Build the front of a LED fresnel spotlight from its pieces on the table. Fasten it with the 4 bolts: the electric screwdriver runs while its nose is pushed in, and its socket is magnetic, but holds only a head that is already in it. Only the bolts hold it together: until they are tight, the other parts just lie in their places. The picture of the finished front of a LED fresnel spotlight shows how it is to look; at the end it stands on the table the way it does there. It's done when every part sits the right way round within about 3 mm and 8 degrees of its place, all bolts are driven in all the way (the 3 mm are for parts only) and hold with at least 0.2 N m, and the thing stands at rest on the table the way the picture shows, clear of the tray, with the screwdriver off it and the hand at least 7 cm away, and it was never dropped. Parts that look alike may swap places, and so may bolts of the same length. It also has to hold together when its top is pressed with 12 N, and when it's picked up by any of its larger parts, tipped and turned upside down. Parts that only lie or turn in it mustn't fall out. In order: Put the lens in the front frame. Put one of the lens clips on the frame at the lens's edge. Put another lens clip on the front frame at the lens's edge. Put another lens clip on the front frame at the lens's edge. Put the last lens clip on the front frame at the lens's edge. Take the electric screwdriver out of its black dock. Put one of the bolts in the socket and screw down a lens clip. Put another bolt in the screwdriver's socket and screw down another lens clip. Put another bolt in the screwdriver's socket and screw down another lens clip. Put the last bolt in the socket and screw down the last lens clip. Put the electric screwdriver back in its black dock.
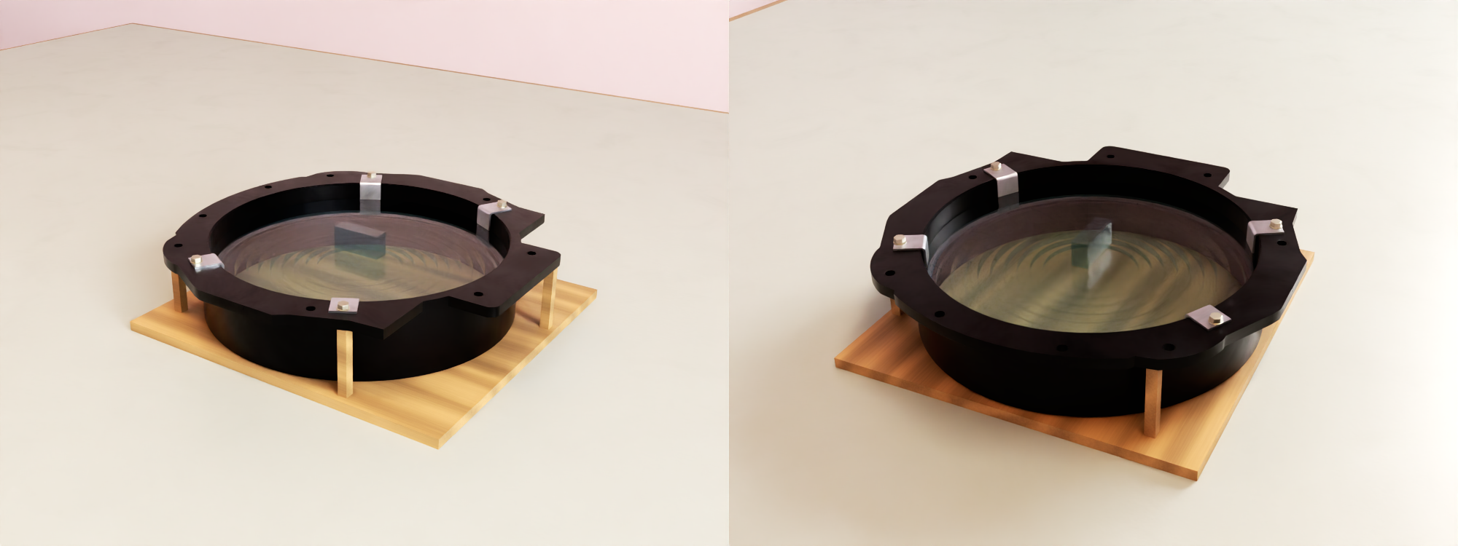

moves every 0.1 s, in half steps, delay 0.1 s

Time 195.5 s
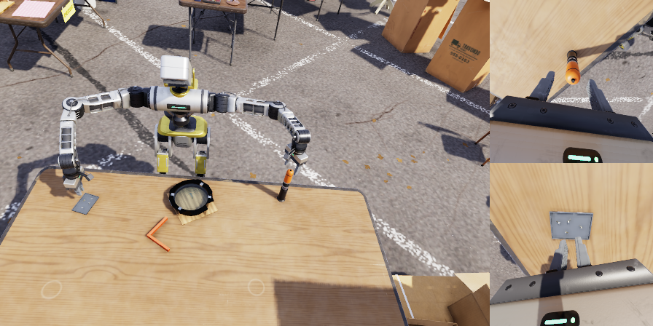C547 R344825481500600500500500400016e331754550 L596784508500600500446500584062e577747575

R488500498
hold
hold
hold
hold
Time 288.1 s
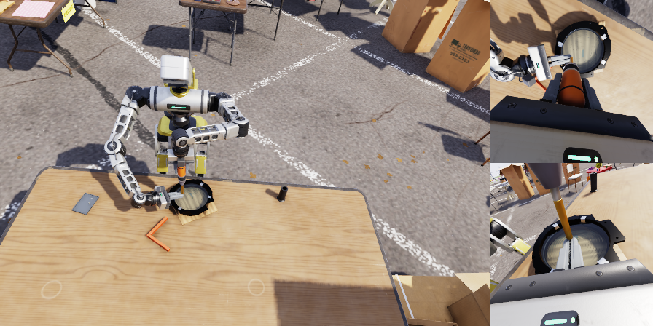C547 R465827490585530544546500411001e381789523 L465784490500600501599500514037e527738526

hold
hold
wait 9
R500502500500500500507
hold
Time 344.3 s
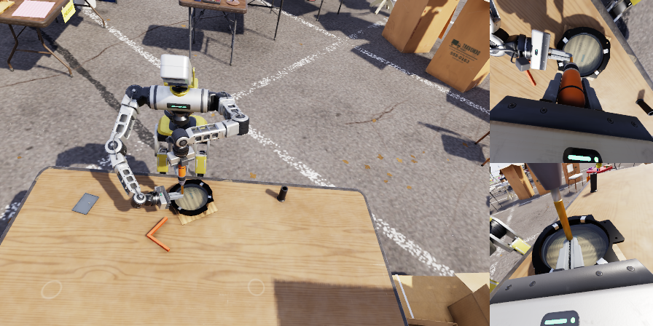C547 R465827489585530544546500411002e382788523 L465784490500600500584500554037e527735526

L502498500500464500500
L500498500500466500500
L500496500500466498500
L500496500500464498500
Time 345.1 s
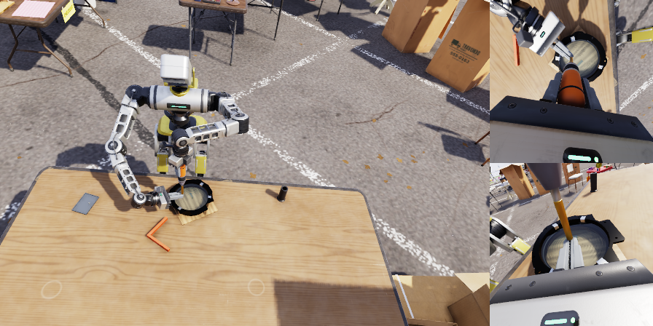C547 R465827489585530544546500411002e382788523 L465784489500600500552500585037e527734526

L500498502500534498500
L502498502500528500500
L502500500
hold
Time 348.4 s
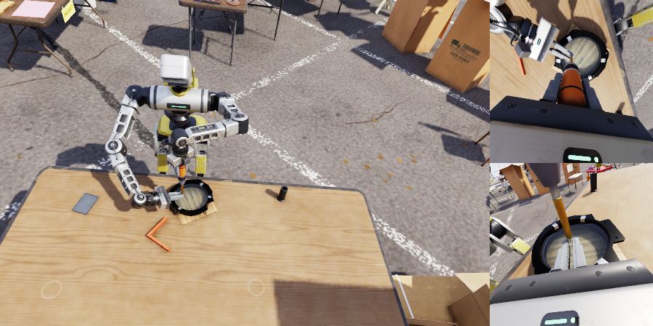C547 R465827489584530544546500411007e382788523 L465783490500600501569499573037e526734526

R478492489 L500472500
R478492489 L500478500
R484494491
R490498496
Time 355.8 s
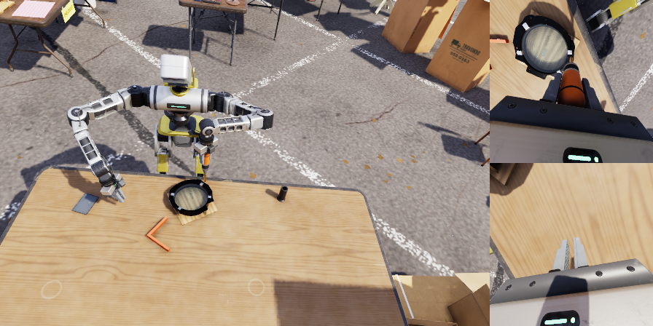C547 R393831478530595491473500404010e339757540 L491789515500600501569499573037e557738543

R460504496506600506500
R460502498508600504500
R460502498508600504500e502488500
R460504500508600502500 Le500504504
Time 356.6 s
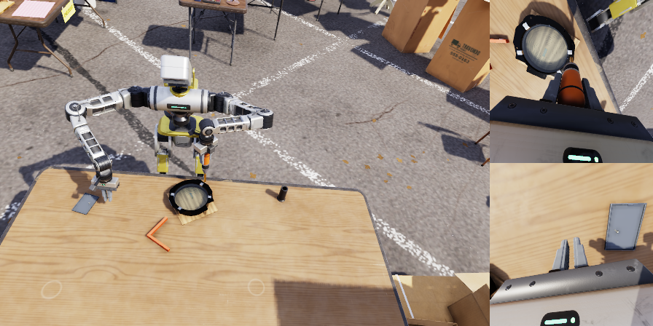C547 R377832477499598479400500505010e337753542 L491789515500600501569499573037e556738543

R462504504508598496500
R464502505506598494500e506496492
R468500503504598494500
R468502503504598494500
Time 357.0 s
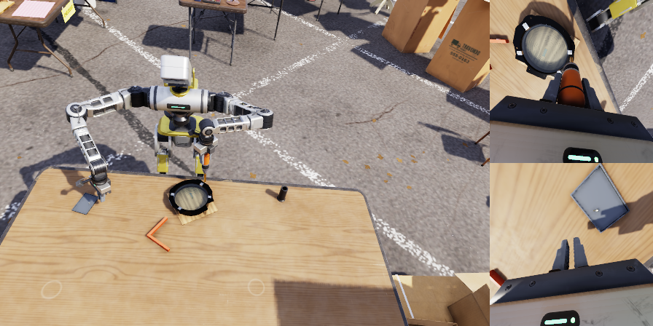C547 R368832478490599491435500576010e338753541 L491789515500600501569499573037e556738543

R466504505504598492500
R466502503500598492500
R466502503498598492500
R468502501498598492500
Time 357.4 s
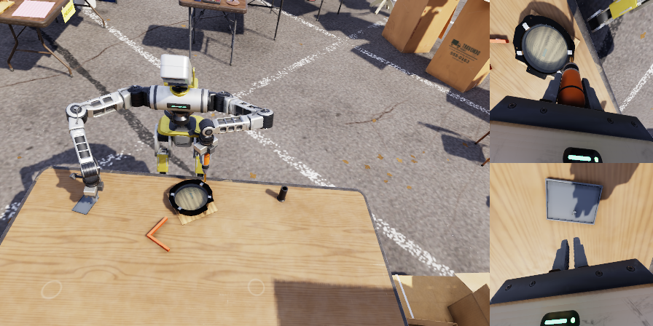C547 R361833478492600500502500600010e338754541 L491789515500600501569499573037e557737543

R468502501496598492500e492498512
R472504501496588494500
R476508499496572496500
R484514499498548498500
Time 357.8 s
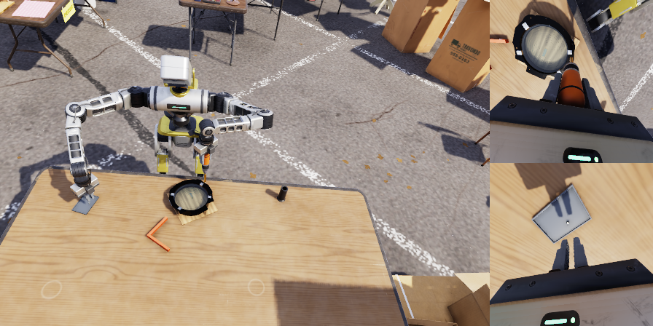C547 R355834479499600501566500575010e336755543 L491789515501600501569499573037e556738543

R492520500498524498500
R498516500
hold
R500502500
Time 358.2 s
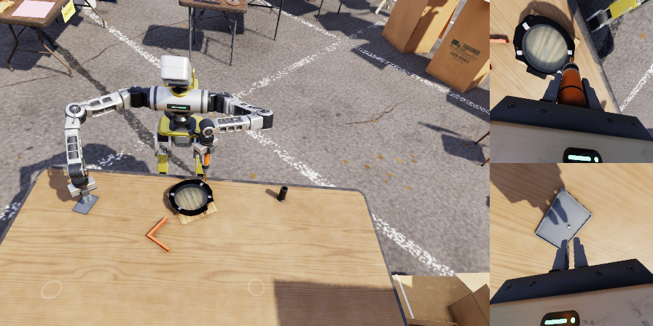C547 R352837478501600500581499558010e336756544 L491789515500600501569499573037e556738543

hold
hold
hold
hold
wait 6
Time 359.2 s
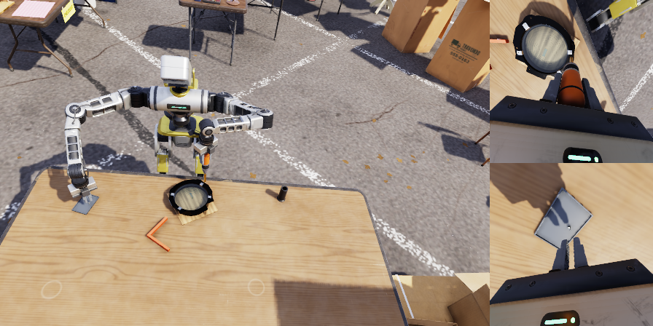C547 R352837478501600500581500559010e336756544 L491789515500600501569499573037e556738543

hold
hold
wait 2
L496500504
L488504507
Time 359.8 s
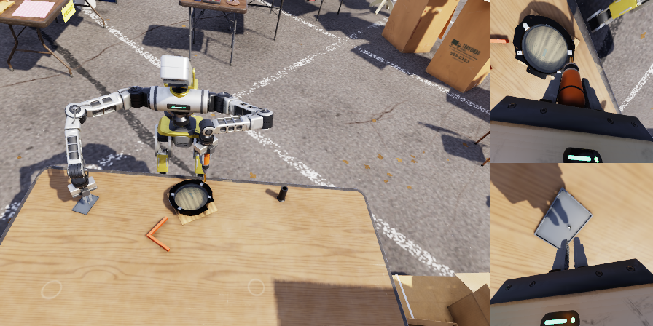C547 R352837478501600500581500559010e336756544 L491789515500600501569499573037e556738543

L484508509
L486510509
L490510508
L494510504
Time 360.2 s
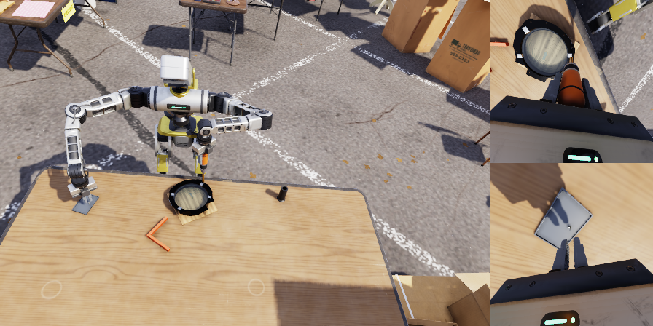C547 R352837478501600500581500559010e336756544 L488791517501600501569499573037e555738542

L498510502
L500508500
L502504500
hold
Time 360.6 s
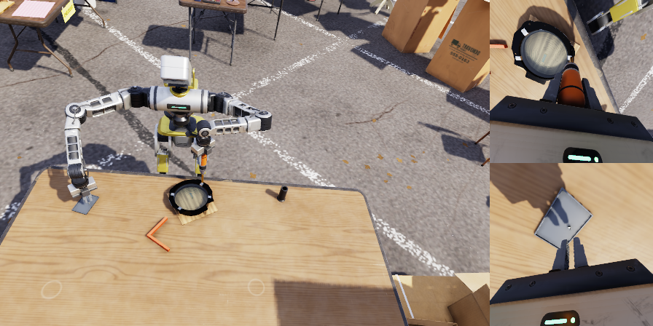C547 R352837478501600500581500559010e336756544 L487793517500600501569499573037e555739541

hold
hold
hold
hold
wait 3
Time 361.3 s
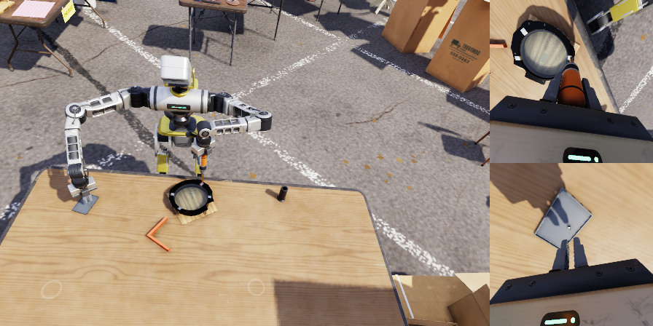C547 R352837478501600500581500559010e336756544 L487794517500600501569499573037e555739541

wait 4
L500500502
hold
L500500500
hold
L500500500
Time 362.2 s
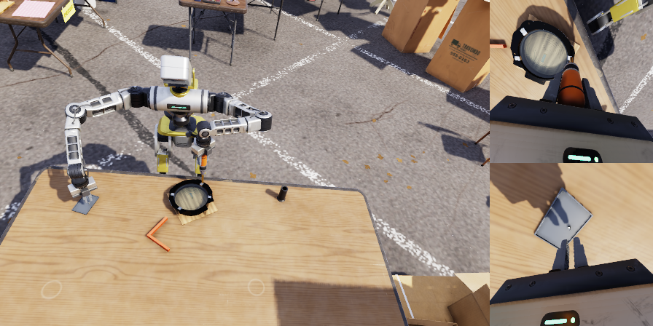C547 R352837478501600500581500559010e336756544 L487794517500600501569499573037e555740542

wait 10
L500500500
hold
hold
hold
hold
hold
hold
hold
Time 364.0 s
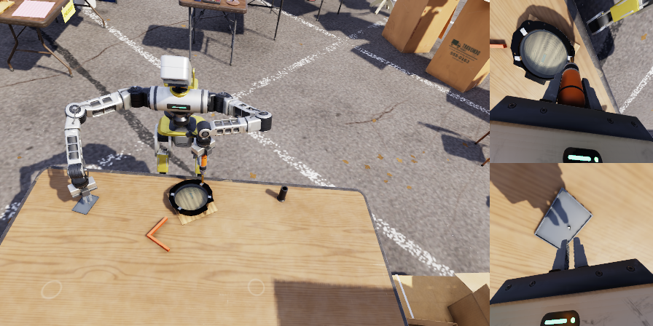C547 R352837478501600500581500559010e336756544 L487794517500600500569499573037e555740541

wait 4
L500498500
L502496500
hold
hold
hold
L500498500
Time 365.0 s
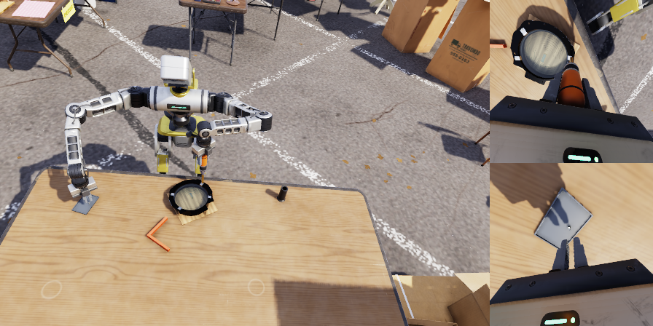C547 R352837478501600500581500559010e336756544 L488794517500600501569500573037e555740542

L500500500
hold
L500500502
hold
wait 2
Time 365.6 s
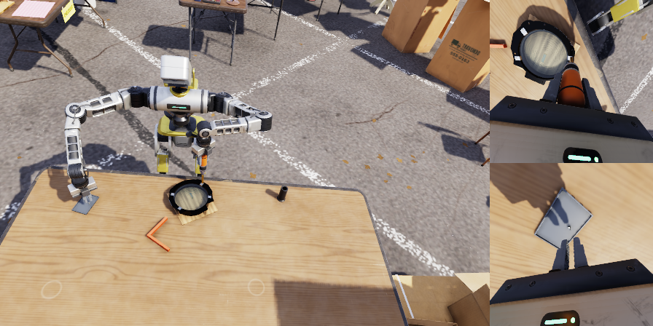C547 R352837478501600500581500559010e336756544 L487794518500600500569500573037e555740542

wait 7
L502496500
hold
hold
L500496500
hold
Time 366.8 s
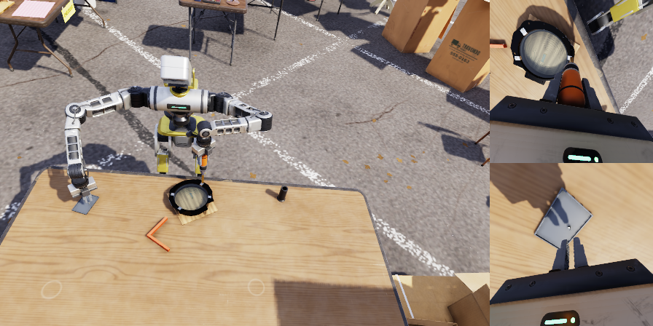C547 R352837478501600500581500559010e336756544 L488794518500600500569500573037e555740542

L500498500
L500500500
hold
hold
L500500500
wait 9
L498498500
L498496500
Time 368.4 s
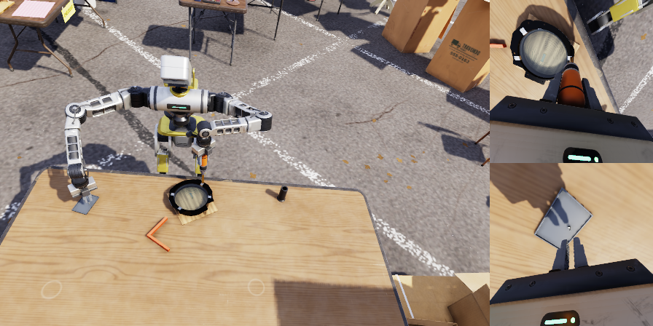C547 R352837478501600500581500559010e336756544 L488794517500600500569499573037e555740542

hold
hold
L500498500
hold
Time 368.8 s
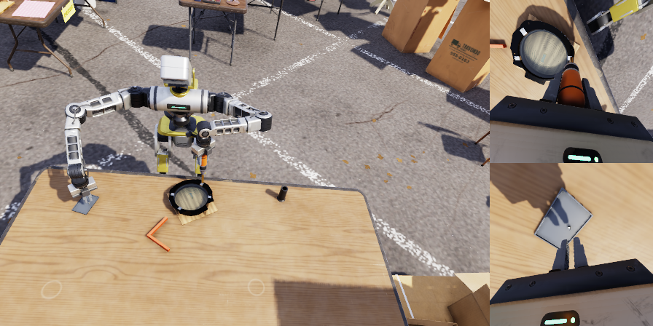C547 R352837478501600500581500559010e336756544 L487794517500600501569499573037e555740542

L500500500
L500500500
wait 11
L498498500
L498496500
hold
hold
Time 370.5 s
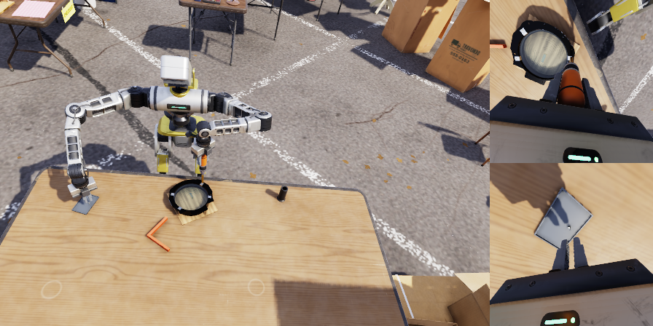C547 R352837478501600500581500559010e336756544 L487794517501600501569499573037e555740541

L500498500
L500500500
L500502500
hold
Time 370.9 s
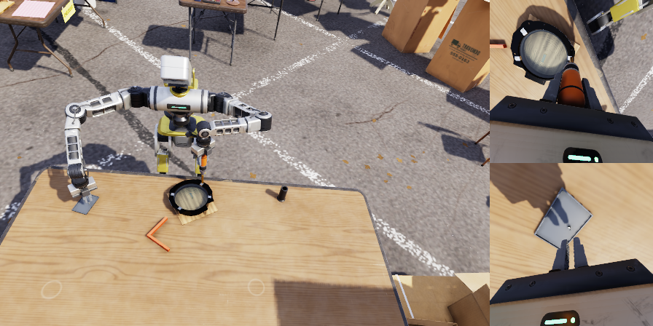C547 R352837478501600500581500559010e336756544 L487794517501600500569499573037e555740541

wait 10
L500502500
L500504500
L500506500
L500508500
L500508500
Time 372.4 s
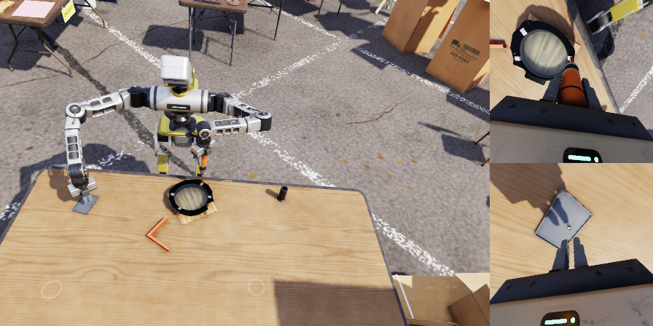C547 R352837478501600500581500559010e336756544 L487794517501600500569499573037e555740541

hold
L500506500
L500508500
hold
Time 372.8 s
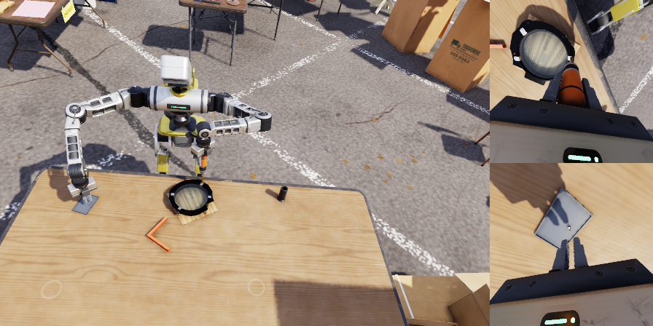C547 R352837478501600500581500559010e336756544 L487795517501600500569499573037e555740541

hold
hold
hold
hold
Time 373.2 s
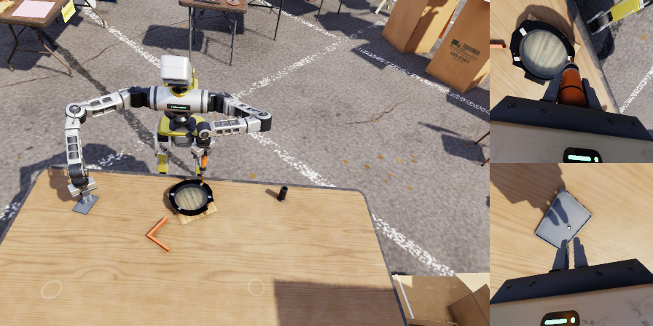C547 R352837478501600500581500559010e336756544 L487795517501600500569499573037e555740541

hold
hold
hold
hold
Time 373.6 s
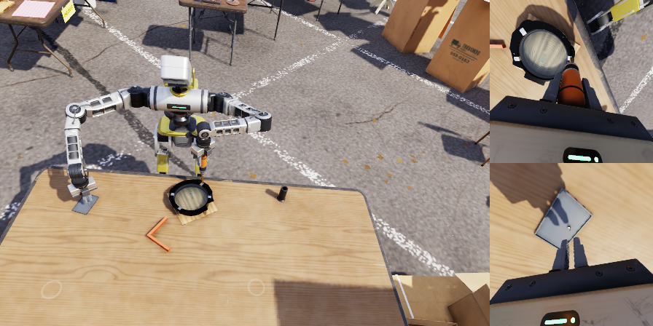C547 R352837478501600500581500559010e336756544 L487795517501600500569499573037e555740541

hold
hold
hold
hold
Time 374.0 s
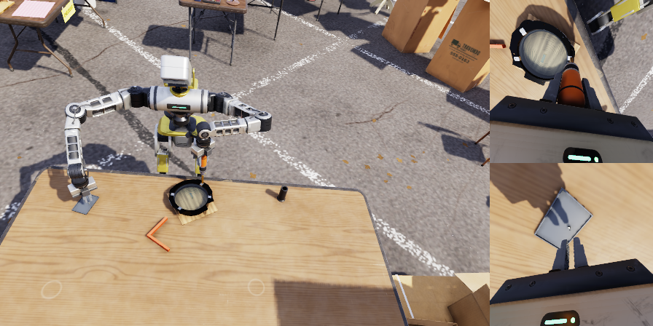C547 R352837478501600500581500559010e336756544 L487795517501600500569499573037e555740541

hold
hold
hold
L500506500
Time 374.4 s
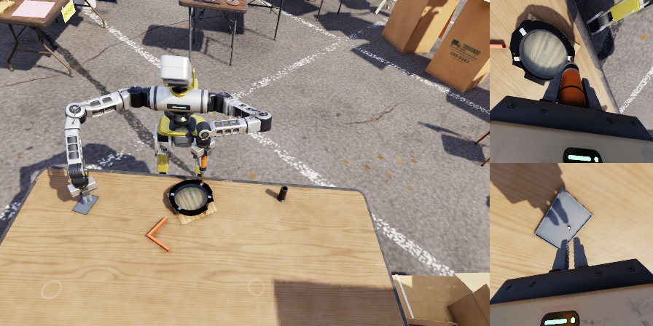C547 R352837478501600500581500559010e336756544 L487795517501600500569499573037e555740541

hold
L500506500
L500508500
hold
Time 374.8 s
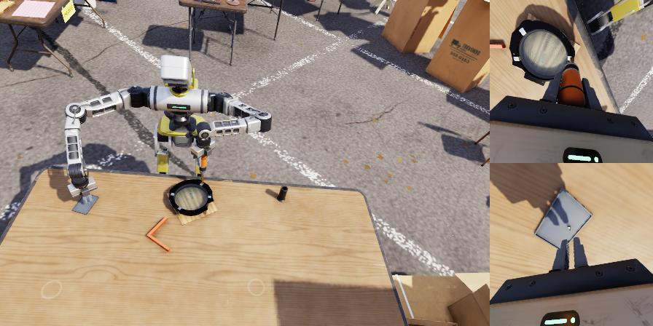C547 R352837478501600500581500559010e336756544 L487795517501600500569499573037e555741541

L500508500
hold
hold
hold
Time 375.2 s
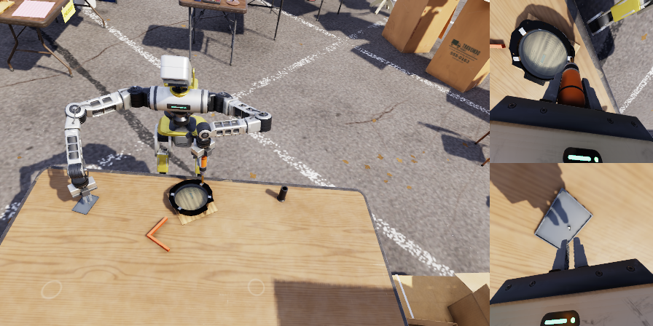C547 R352837478501600500581500559010e336756544 L487796517501600500569499573037e555741541

hold
hold
hold
hold
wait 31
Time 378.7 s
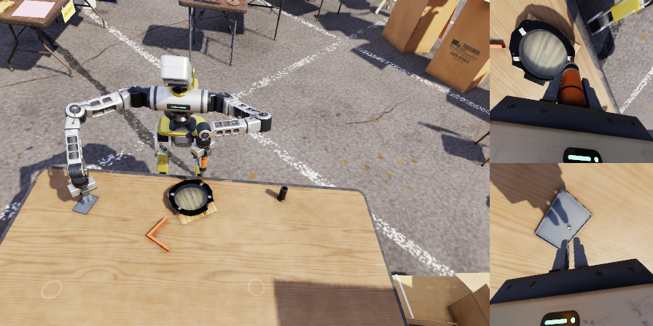C547 R352837478501600500581500559010e336756544 L487796517501600500569499573037e555741541

hold
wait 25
R498506502 L500500500
R496514506 L500492500
R491526514 L500480500
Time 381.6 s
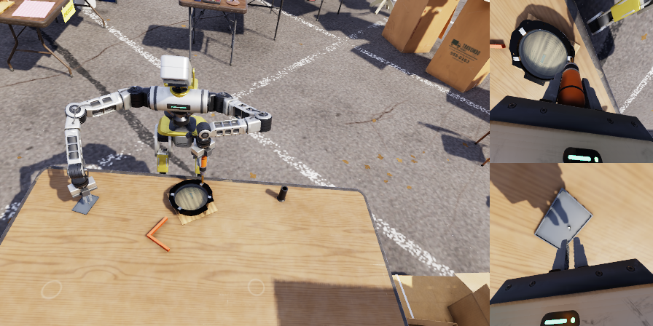C547 R352837478501600500581500559010e336757544 L487796517501600500569499573037e555741541

R487534517500502502500 L498470500
R487534515 L498464500
R492530510 L498472500
R498524504
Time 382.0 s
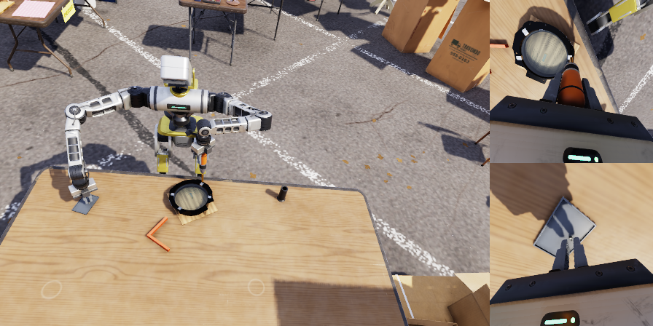C547 R350844482500600500581500558010e335759545 L487791517500600501569499573037e555739541

R500518502 L500494502
R500510498
hold
R502502500
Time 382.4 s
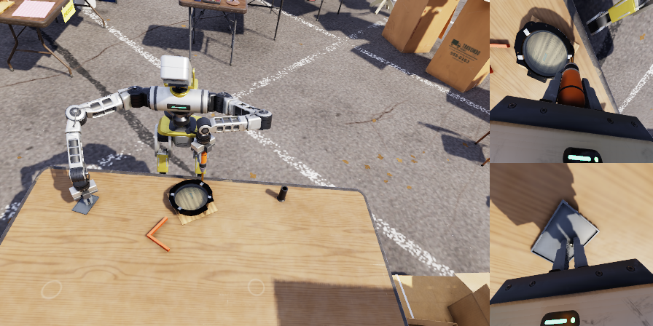C547 R350848482500600500581500558010e335760545 L487789518501600501569499573037e555738542

hold
hold
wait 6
R498500500
hold
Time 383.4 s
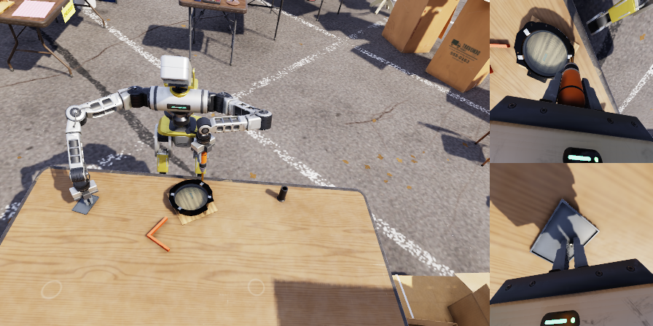C547 R350848482500600500581500558010e335760545 L487789518500600501569499573037e555738542

R498500500500500500497
hold
hold
hold
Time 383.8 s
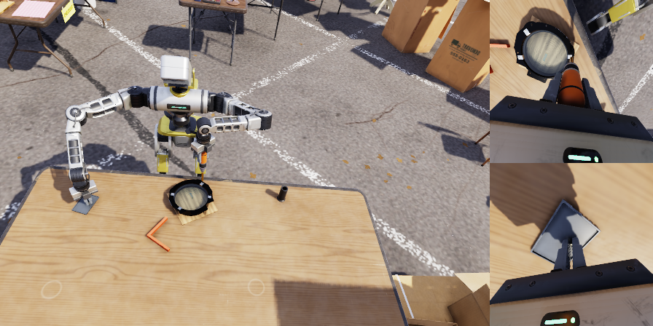C547 R350848482500600500581500558007e335760545 L487789518500600501569499573037e555738542

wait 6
R496496502
R492496504
R490498504
R492502502500500500505
R494504502
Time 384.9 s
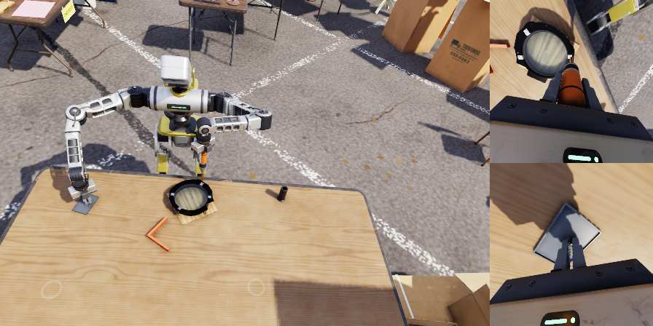C547 R348847482500600500581500558007e335760545 L487789518500600501569499573037e555738542

hold
hold
hold
hold
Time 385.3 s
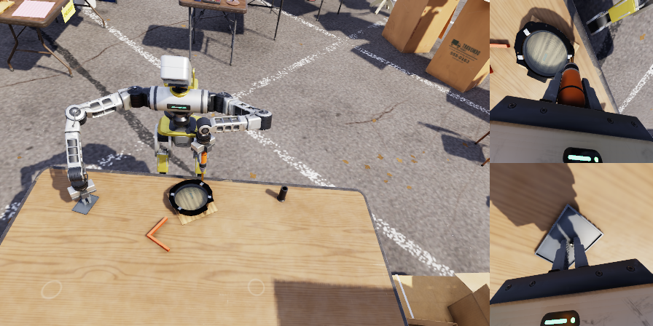C547 R348848483500600500581500558012e334760546 L487789518500600501569499573037e555738542

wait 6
R500498500
R500490500
R502478498500500500503
R511462486498500498500
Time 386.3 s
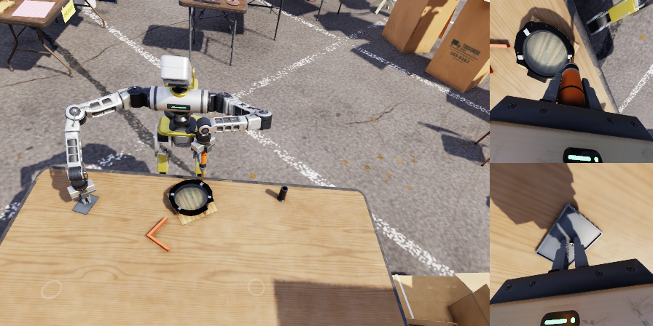C547 R348847483500600500581500558012e334760546 L487789518500600501569499573037e555738542

R519448475496500498496
R521450473496500498500
R519462475498500498500
R511488482
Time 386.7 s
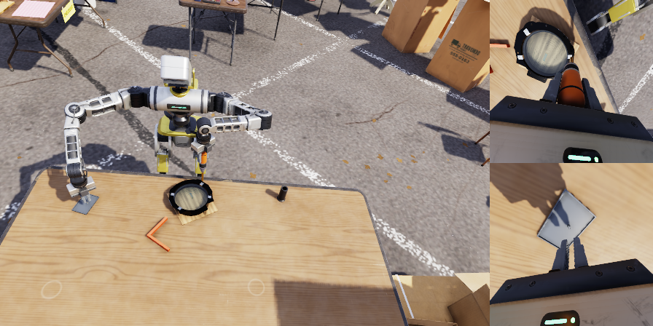C547 R351838478501600498581501558011e335757545 L487789518500600501569499573037e555738542

R504508492
R500512500
L500496500
hold
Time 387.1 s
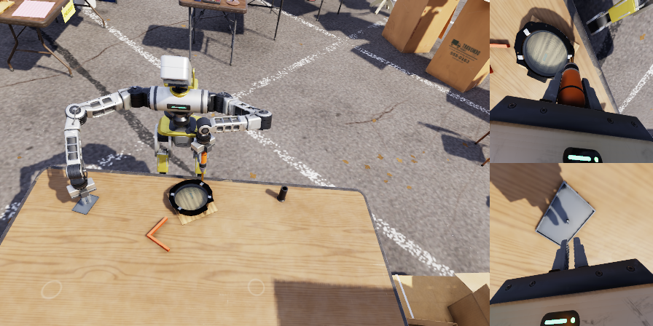C547 R352837476502600498581500558011e336757543 L487789518500600501569499573037e555738542

hold
hold
hold
hold
L500498500
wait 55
R498506504
R494516508
R489528514498498500500
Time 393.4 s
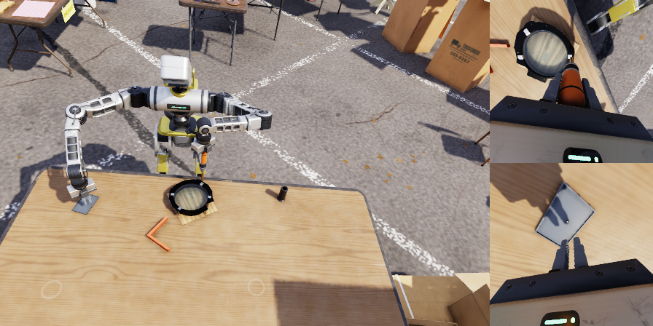C547 R352838477502600498581500558011e336757543 L487789517500600501569499573037e555738542

R485534517
R487534517500498498500
R494528510
R498520504
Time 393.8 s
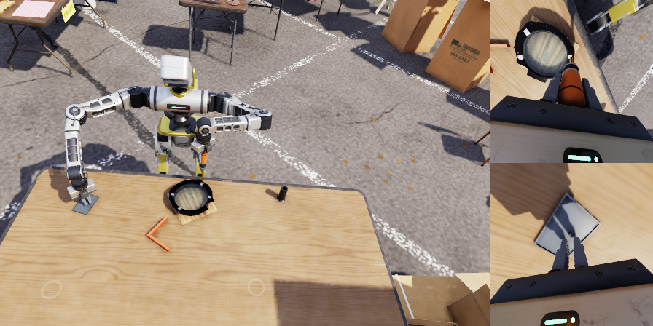C547 R350845480502600497580500559011e334760546 L487789517500600501569499573037e555738542

R498516500
R498512500
hold
hold
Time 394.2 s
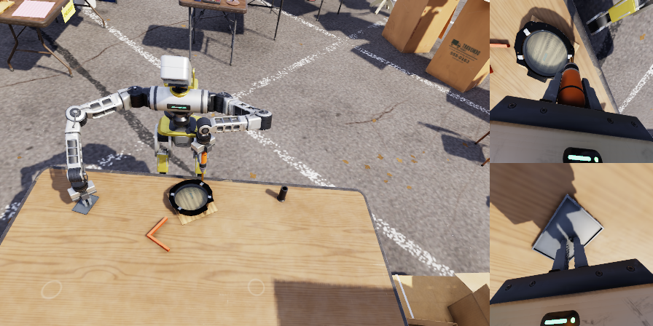C547 R349848480502600497581500559011e335761545 L487789517500600501569499573037e555738542

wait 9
R502500500
R502498500
hold
hold
R500502500
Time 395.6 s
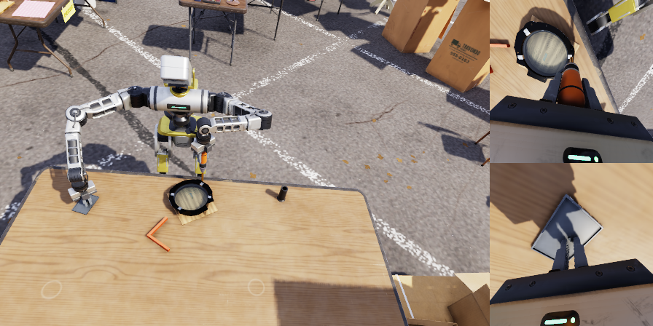C547 R349848480502600497580500559011e335761545 L487789517500600501569499573037e555738542

hold
hold
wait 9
R500502498500500500497
hold
